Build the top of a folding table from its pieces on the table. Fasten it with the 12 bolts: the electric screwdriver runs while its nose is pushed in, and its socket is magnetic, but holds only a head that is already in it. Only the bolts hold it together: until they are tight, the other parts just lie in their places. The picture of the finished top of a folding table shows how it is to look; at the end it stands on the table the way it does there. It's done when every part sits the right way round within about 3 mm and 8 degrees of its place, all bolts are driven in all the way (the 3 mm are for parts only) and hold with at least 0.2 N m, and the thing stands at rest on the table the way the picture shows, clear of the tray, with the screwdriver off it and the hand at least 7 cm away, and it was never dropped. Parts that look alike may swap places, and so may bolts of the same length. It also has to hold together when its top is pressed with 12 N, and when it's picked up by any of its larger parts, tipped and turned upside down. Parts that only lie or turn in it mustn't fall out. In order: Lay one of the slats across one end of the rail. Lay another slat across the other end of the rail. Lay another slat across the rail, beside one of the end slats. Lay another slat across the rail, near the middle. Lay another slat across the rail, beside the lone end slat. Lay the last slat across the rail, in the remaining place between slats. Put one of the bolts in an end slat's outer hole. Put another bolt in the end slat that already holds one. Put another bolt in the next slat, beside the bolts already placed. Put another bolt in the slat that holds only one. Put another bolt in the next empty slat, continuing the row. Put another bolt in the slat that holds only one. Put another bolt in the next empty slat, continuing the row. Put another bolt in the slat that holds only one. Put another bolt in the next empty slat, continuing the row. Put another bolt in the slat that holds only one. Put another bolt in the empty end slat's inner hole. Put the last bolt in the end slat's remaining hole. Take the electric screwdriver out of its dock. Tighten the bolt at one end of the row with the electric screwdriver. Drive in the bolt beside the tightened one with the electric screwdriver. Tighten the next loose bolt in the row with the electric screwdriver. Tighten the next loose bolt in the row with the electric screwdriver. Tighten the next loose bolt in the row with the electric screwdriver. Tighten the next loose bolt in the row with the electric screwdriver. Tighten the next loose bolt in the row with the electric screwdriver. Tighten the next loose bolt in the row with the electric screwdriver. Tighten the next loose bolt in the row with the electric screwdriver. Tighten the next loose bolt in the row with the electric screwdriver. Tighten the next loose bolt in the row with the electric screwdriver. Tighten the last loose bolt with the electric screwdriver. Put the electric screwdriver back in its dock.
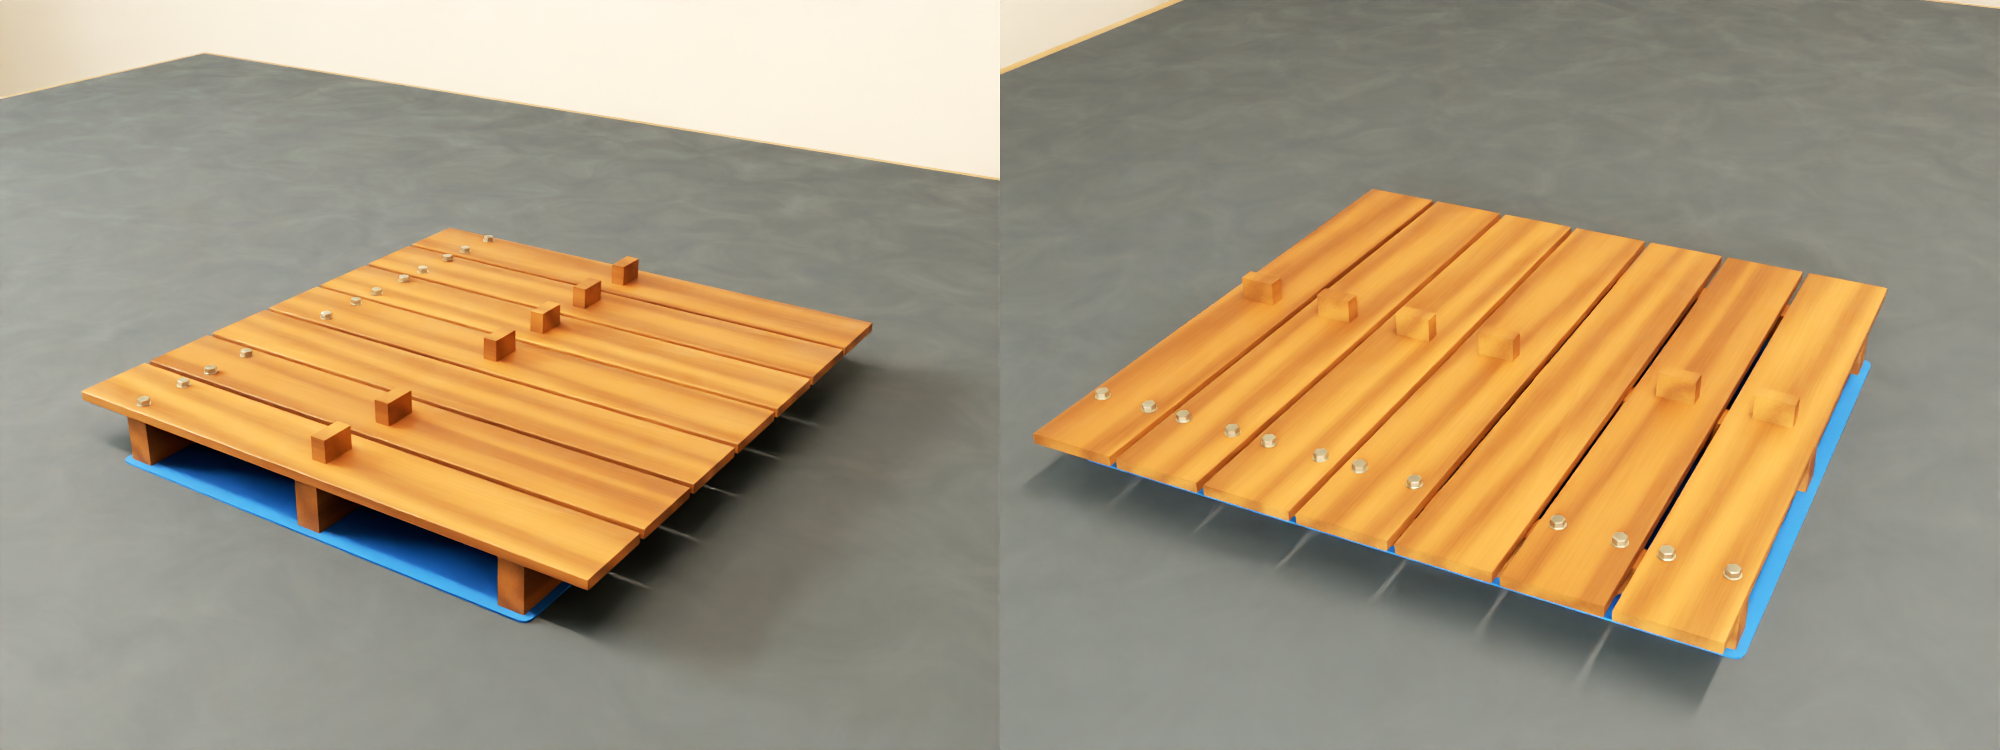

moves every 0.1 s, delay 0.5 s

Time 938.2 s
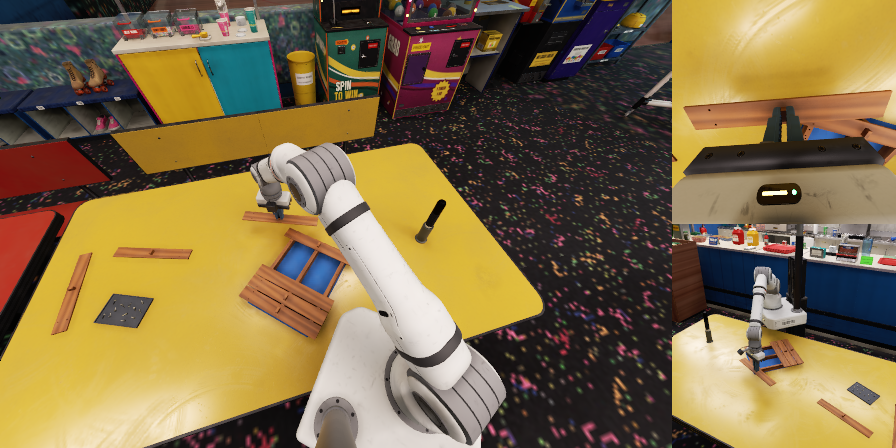C554 R447673379499600501599501485007e494559319 E522555

R521504449499509500500
R521507451499509500500
R519510457499508500500
R516512464500507500500
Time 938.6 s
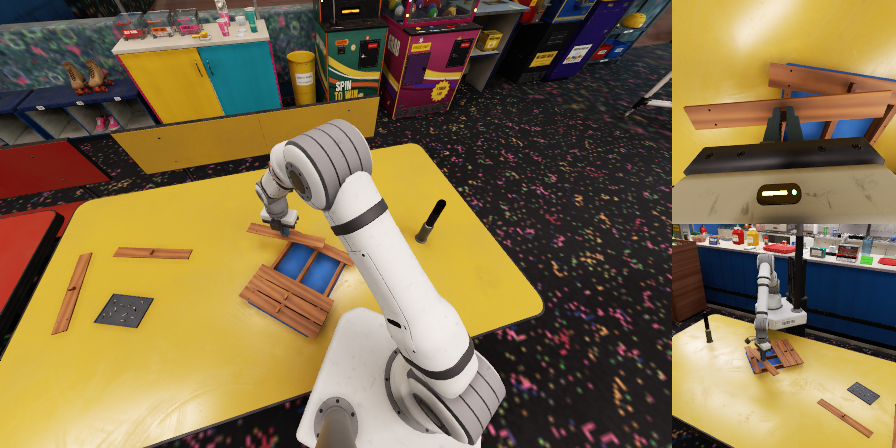C555 R455672359499600501596501471007e498546309 E522555

R510515477500505500500
R505517488
R502515495
R501509498
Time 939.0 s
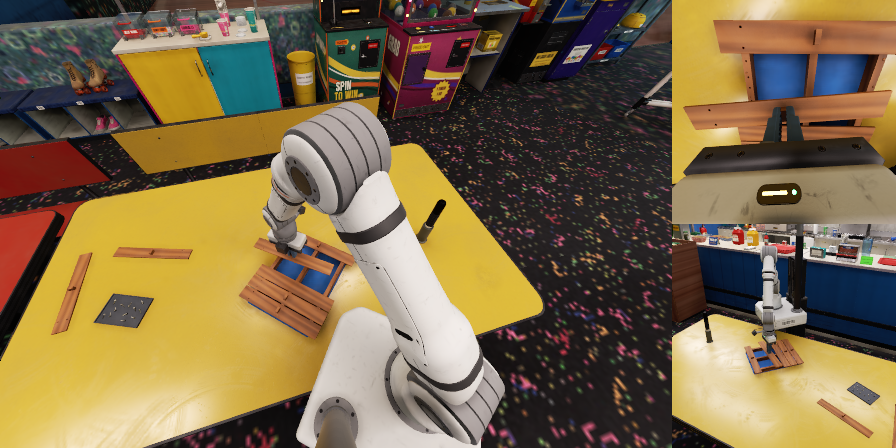C555 R464674338500600501591501459007e499539301 E522555

R501504500
R500502501
hold
hold
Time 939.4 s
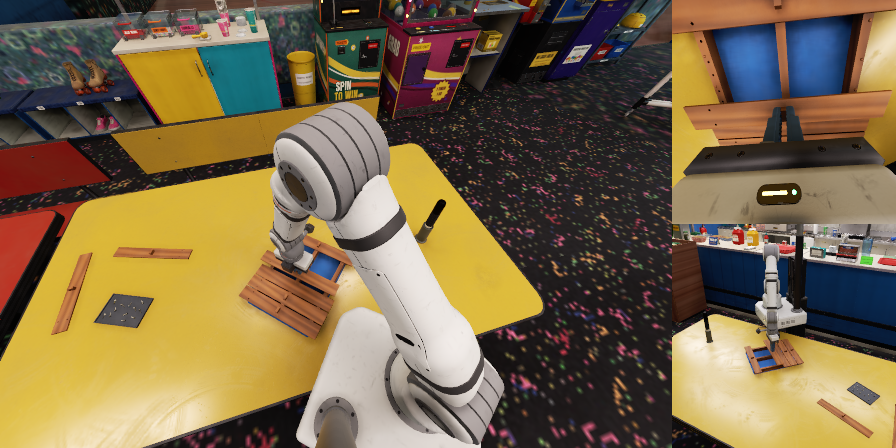C555 R468680330500600501589501454007e497540301 E522555

hold
hold
hold
hold
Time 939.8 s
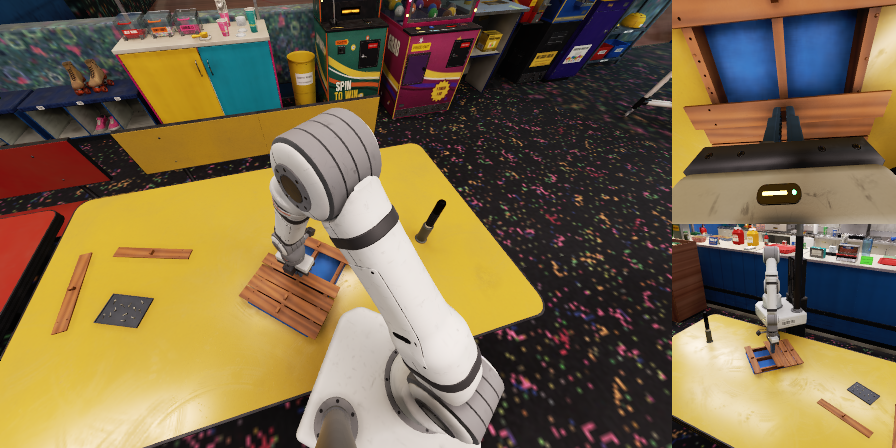C555 R468682330500600501589501454007e496541302 E522555

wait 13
R500500500500501500500
R501502500
R501504500
R501505500
R501504500
R501504500
R500504499
R500503500
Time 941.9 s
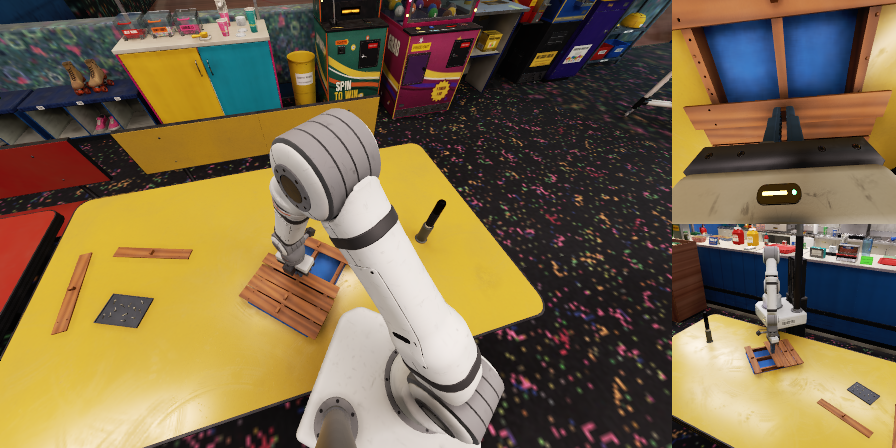C554 R468683330500600501588501453007e496542302 E522555

R500502500
R500502500
R500502500
R499502500
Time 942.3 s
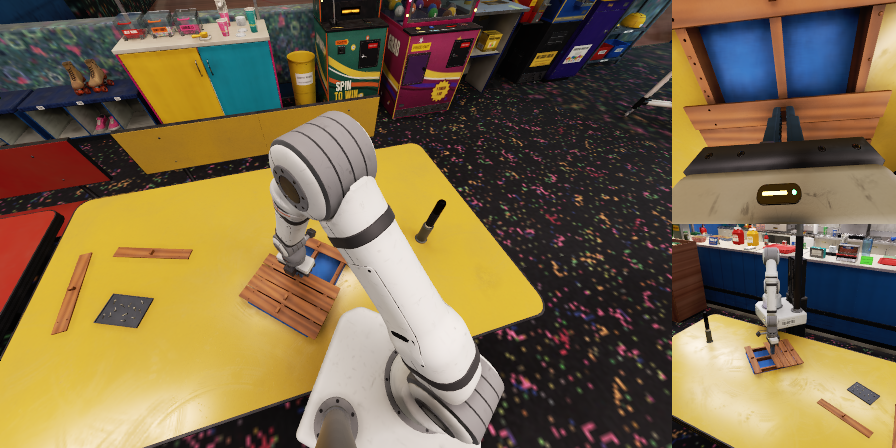C555 R468685330500600501588501453007e495543303 E522555

hold
R499501499
hold
R500501499
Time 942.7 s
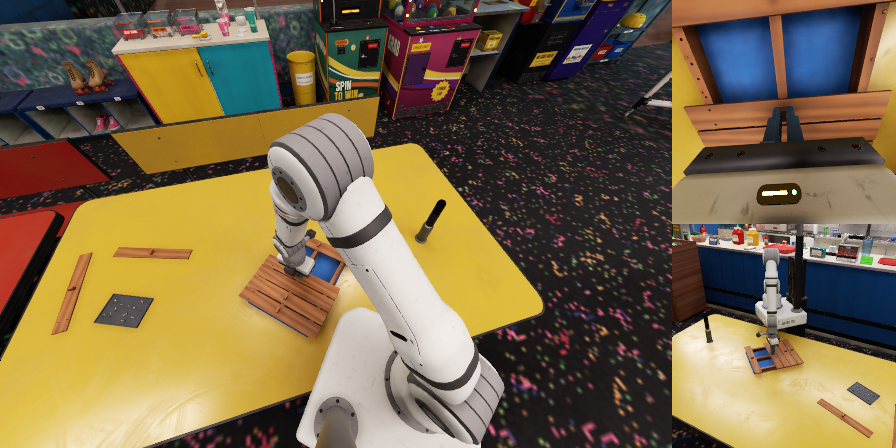C554 R468685330500600501588501453007e495544303 E522555

R501501499
hold
R501501500
hold
hold
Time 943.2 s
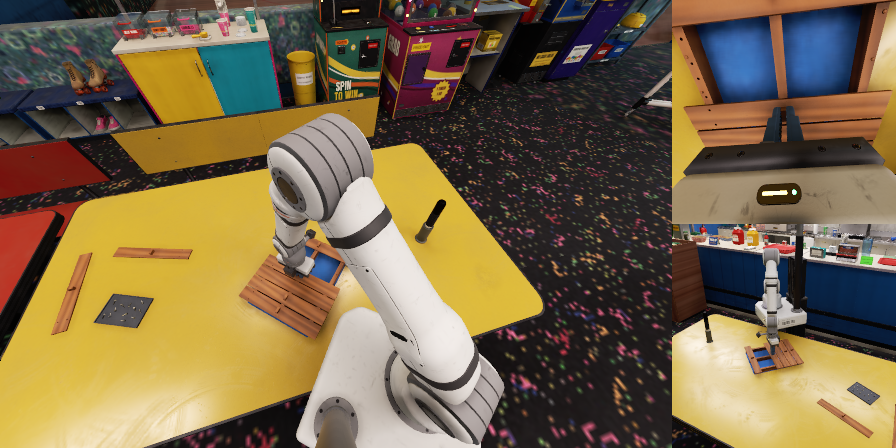C555 R468685330500600501588501453007e495543303 E522555

R501502500
hold
R500503500
hold
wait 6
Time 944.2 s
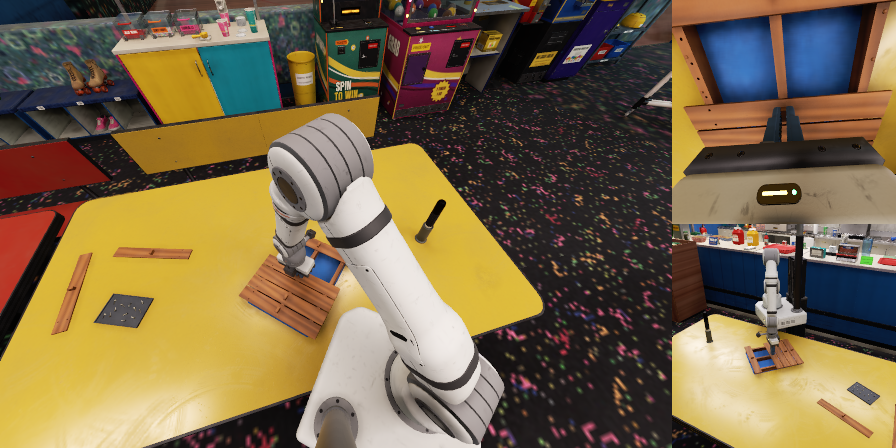C554 R468685330500600501588501453007e495544304 E522555

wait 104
R501503500500501500517
hold
hold
R500501500500500500500
hold
hold
hold
R500499500
R500494500
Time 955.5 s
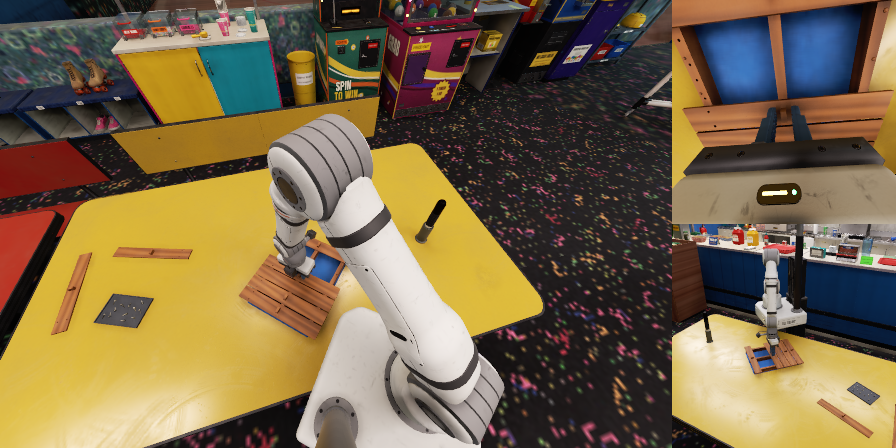C555 R468686330500600501588501452024e495544304 E522555

R500487500
R503480500
R507475500
R515471501
R525469502
R534469502
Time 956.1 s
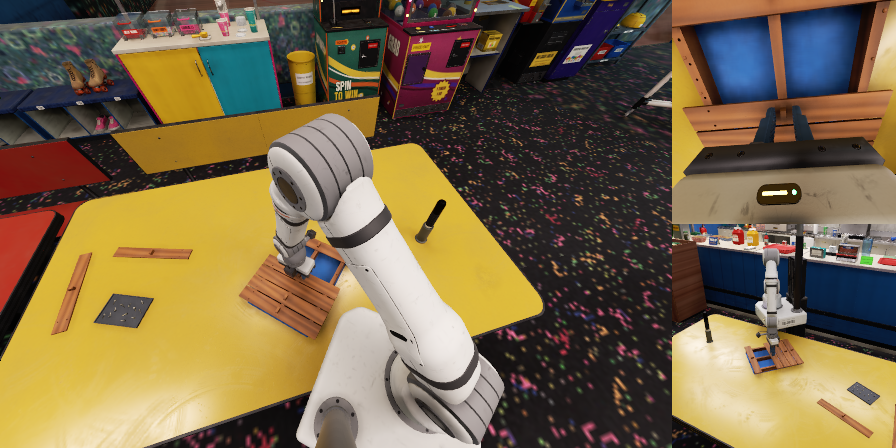C555 R468684330500600501588501453024e496542302 E522555

R539470502
R542471502
R545471503
R547471504
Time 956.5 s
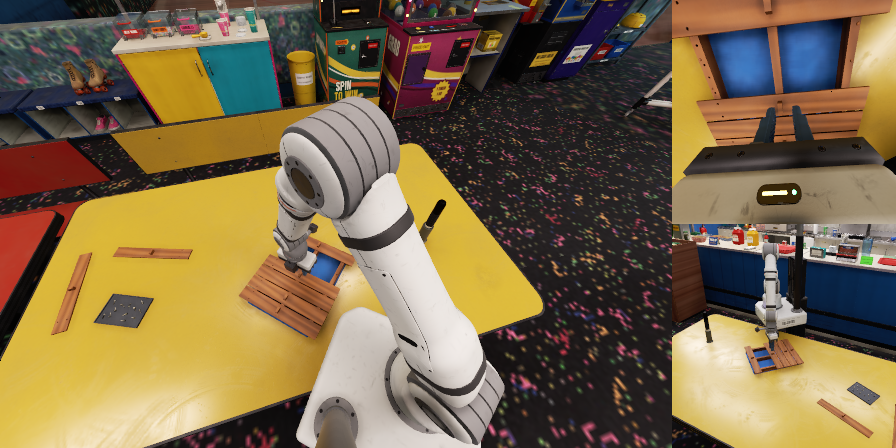C555 R473674330500600501588501453024e505533298 E522555

R547472505
R547473505
R547474505500501499500
R548475504
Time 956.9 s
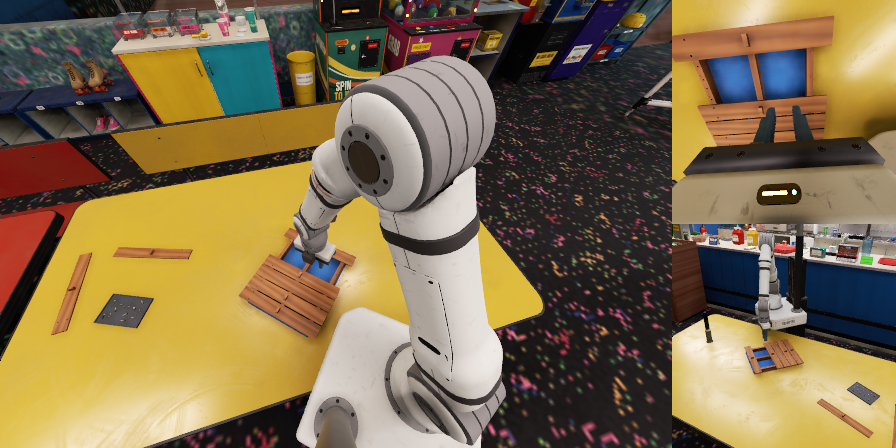C555 R489661331499600501588501453024e520524291 E522555

R548476502
R547477502
R547478503
R544481503
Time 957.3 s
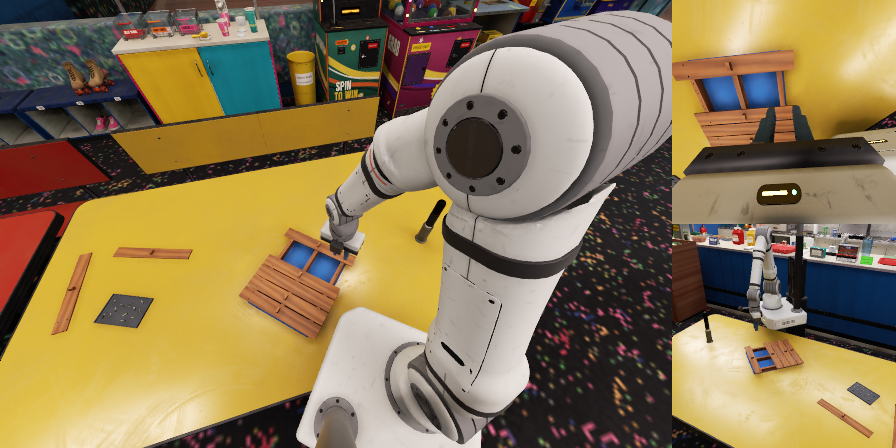C555 R509650333499600501588501452024e534517282 E522555

R539484503
R530489502
R518494501
R508497501
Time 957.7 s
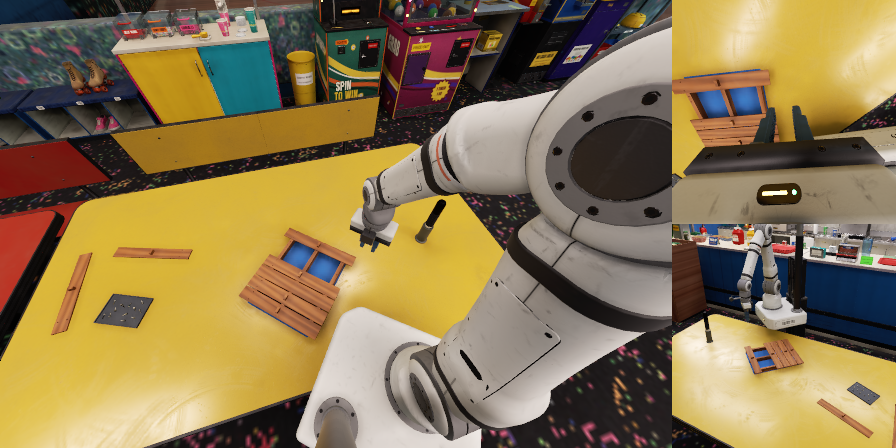C554 R528640334499600501588501452024e543514272 E522555

R503499501
R501500501500500499500
hold
hold
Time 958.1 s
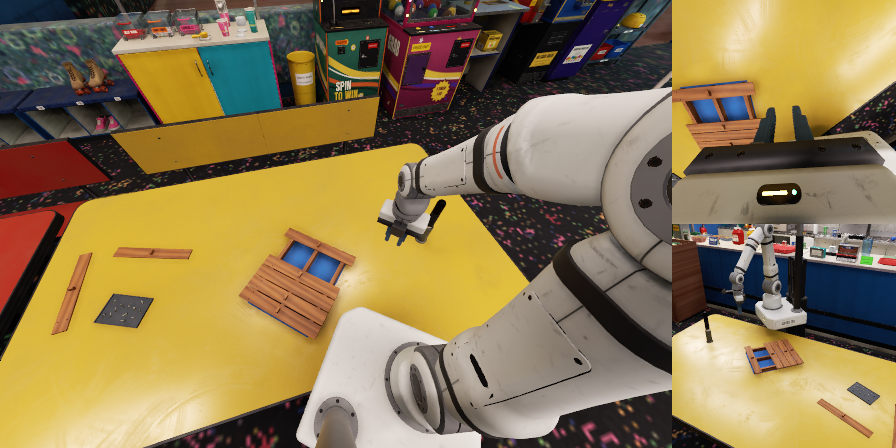C554 R542634335499600501588501452024e546513267 E522555

hold
hold
hold
hold
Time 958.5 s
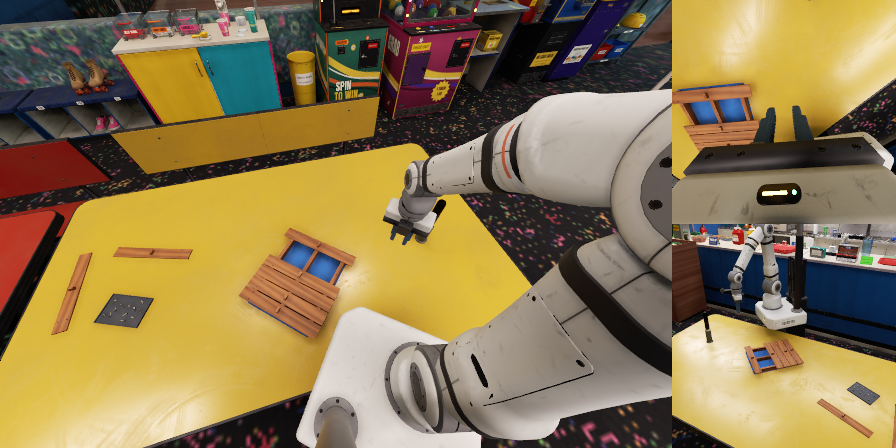C555 R544634335500600501588500452024e546513267 E522555

B500500499
R501500500 B497500493
R506500499500502500500 B493500483
R512499498500504500500 B489500467
R518499498500506500500 B484500452
R523500499500506500500 B479501436
R524500496500507500500 B475501423
R524500495500507500500 B473501411
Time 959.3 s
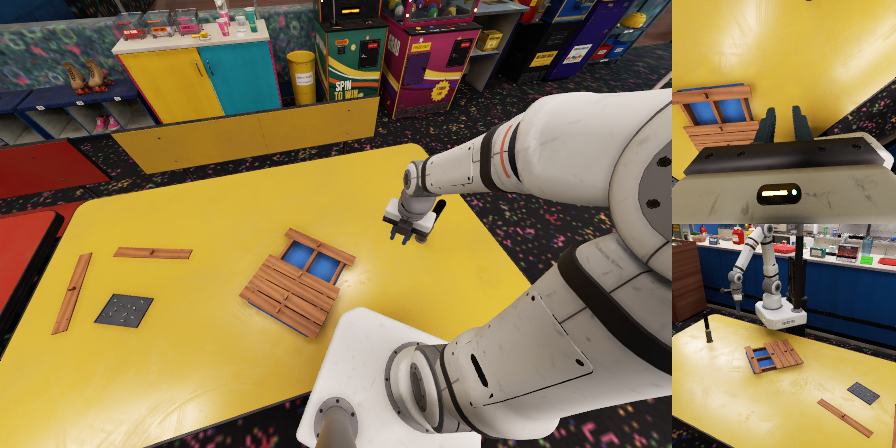C555 R544634335500600501588500452024e546513266 E522555

R523500496500506500500 B470502398
R521500496500506499500 B468503387
R519500495500506499500 B467503380
R516500496500505499500 B467503377
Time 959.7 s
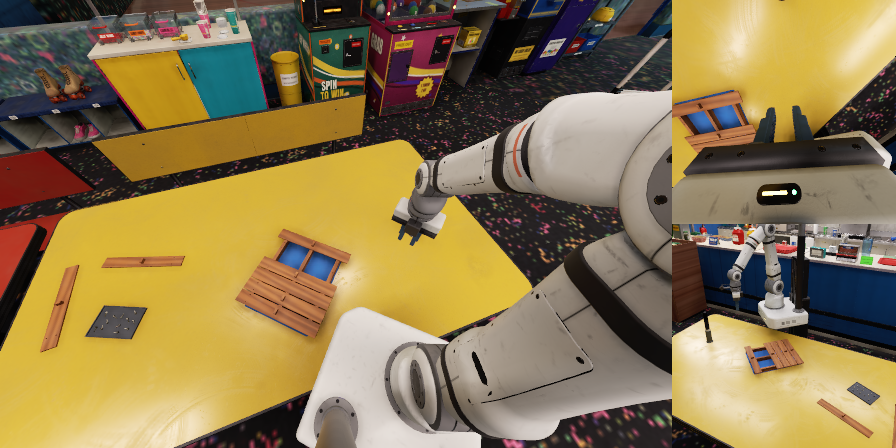C554 R552634334500600501583500445024e548513265 E522555

R512500498500503500500 B466505374
B467506376
R497499499 B472502387
R497501503500498500500 B476502395
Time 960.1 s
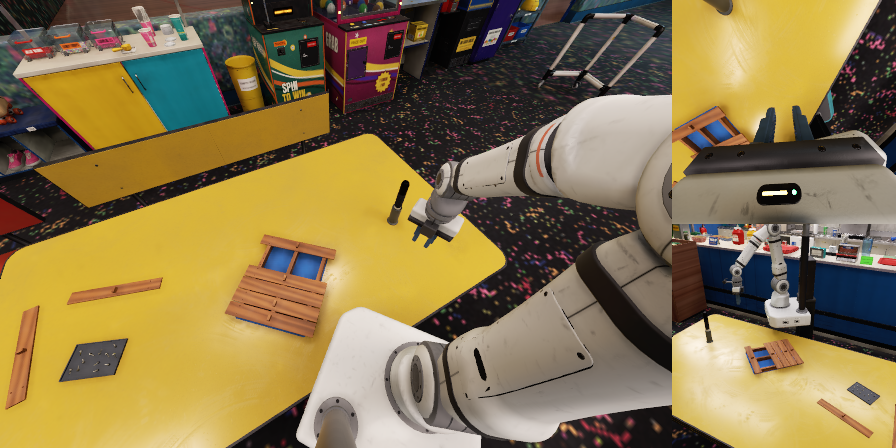C554 R561634333500600501578500437024e550513264 E522555

R487501506500496500500 B477507412
R472499505500494499500 B481505425
R477500506500494500500 B485503439
R481502506499494501500 B488505454
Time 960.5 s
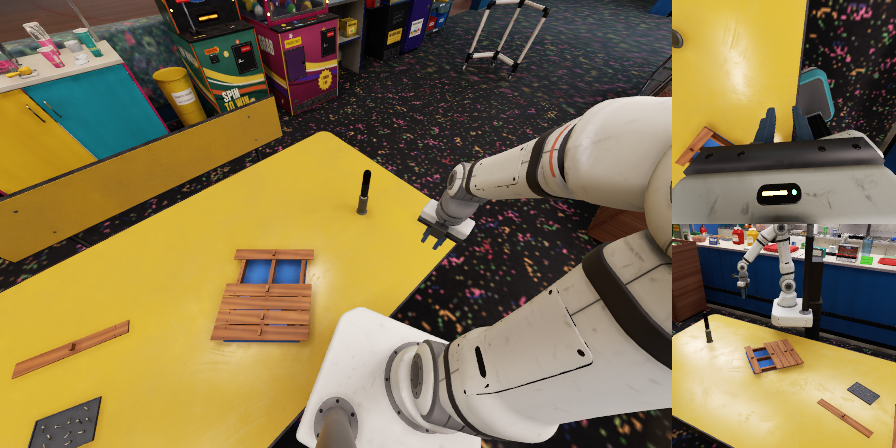C554 R566633332501600501575500434024e553513265 E522555

R471499503500493500500 B493505471
R472500504500492500500
R480500504500493501500
R481500501500495500500
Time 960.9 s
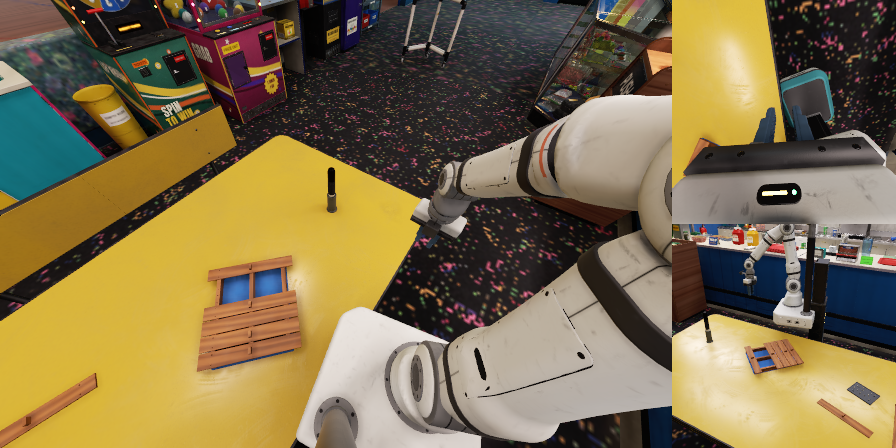C554 R559634334501600501579500439024e549513266 E522555

R486499499500497500500
R494500500500498500500
R497500501
hold
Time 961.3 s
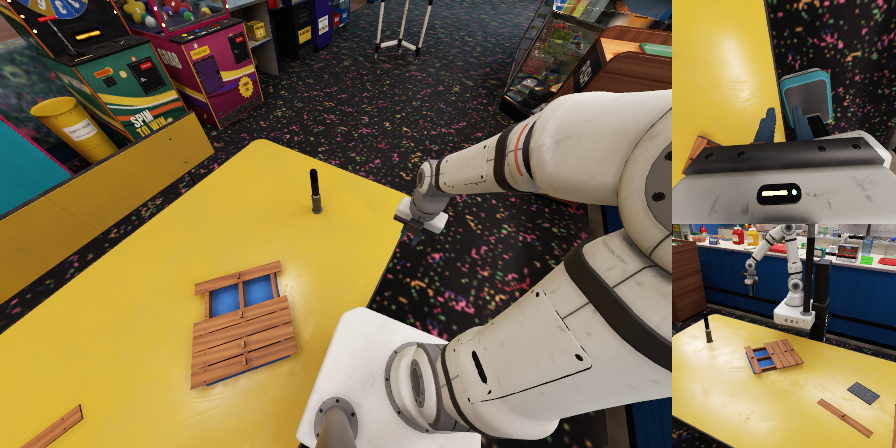C555 R548634335500600500585500447024e546513267 E522555

hold
hold
hold
B500500500
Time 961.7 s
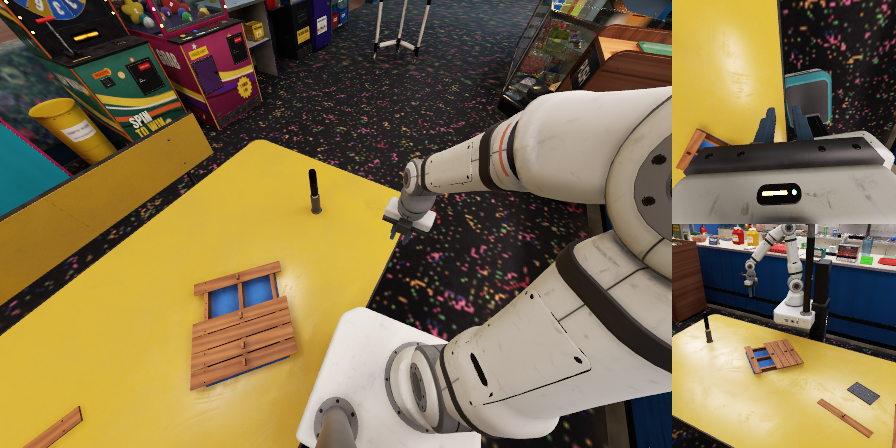C555 R543634335501600501587500451024e546513268 E522555

hold
hold
hold
B500500500
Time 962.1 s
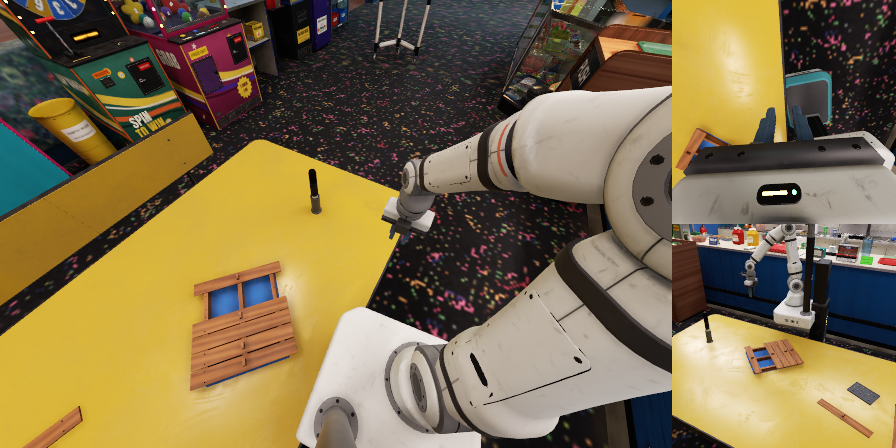C555 R543634335501600501587500451024e546513268 E522555

B496500499
B491500499
R500499499 B485500498
B479500498
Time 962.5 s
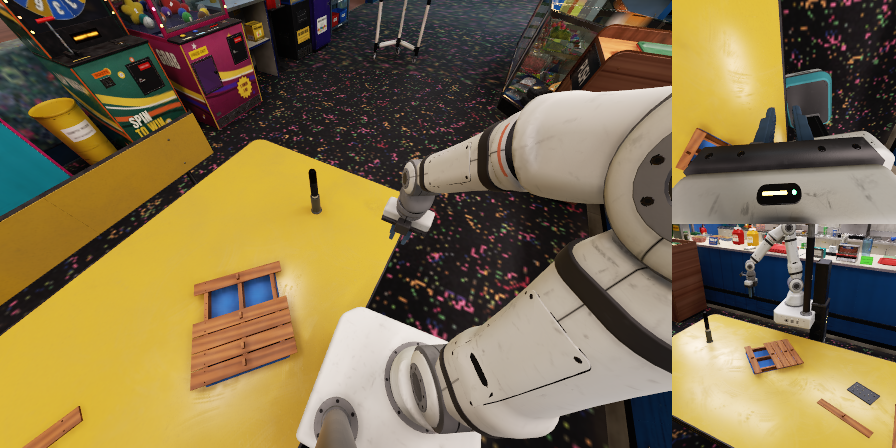C555 R543634335501600501587500451024e546513268 E522555

R501500499 B473499498
R501500498 B468499498
B463499496
R502499499500501500500 B459499494
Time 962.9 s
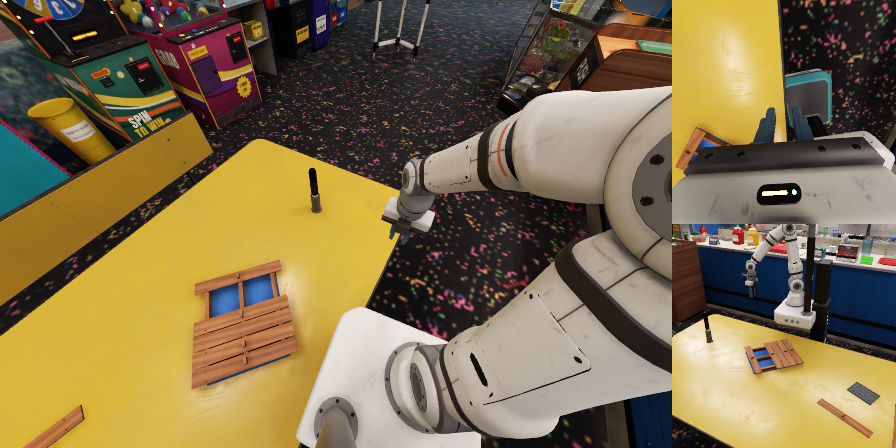C555 R543634335501600500587500451024e546513267 E522555

R502499499 B455499493
R503499499 B451499491
R503500499 B447499489
R503500498500501500500 B444499488
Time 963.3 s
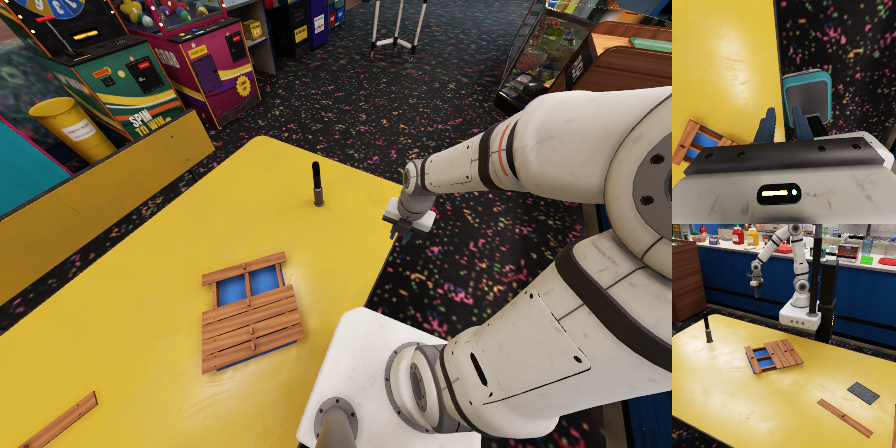C555 R544634335501600500587500451024e546513267 E522555

R503500499 B442499486
B441499485
R502500500500501500500 B439499484
B439500483
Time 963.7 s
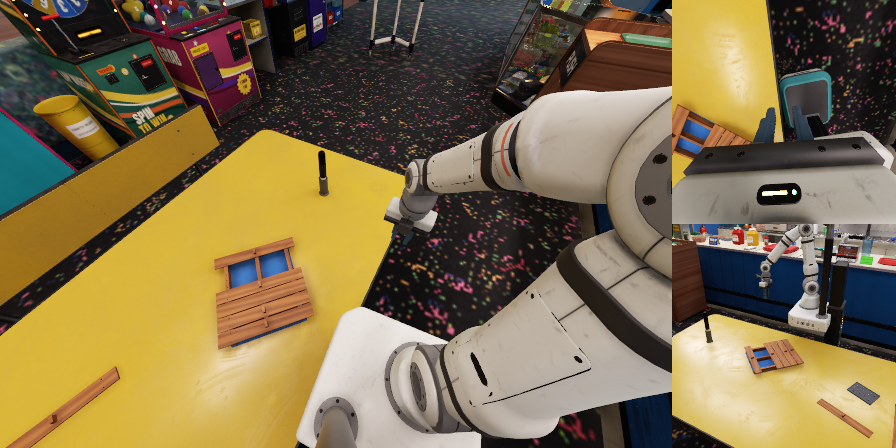C555 R545634335501600500587500450024e546513267 E522555

R501499499 B439500481
R502500500 B439501481
R501500501 B440501482
B442501482
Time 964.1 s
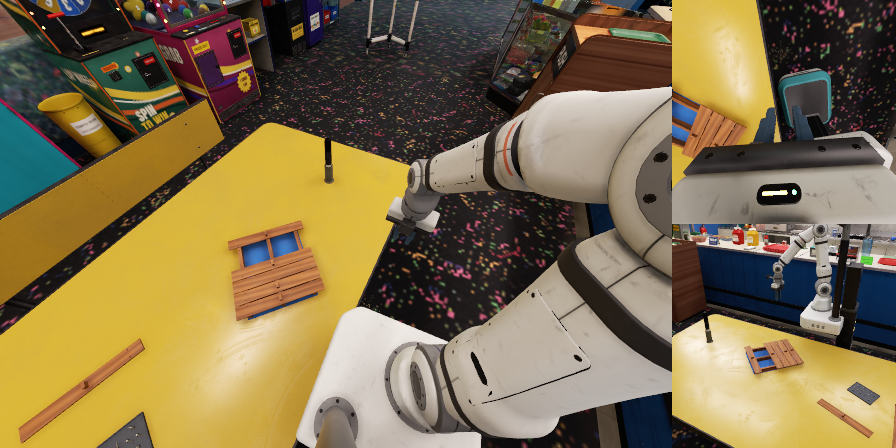C555 R546634335500600500586500449024e547513267 E522555

R499500501 B445501482
R499500501 B447502483
R498500501 B450502485
R497500500 B454502487
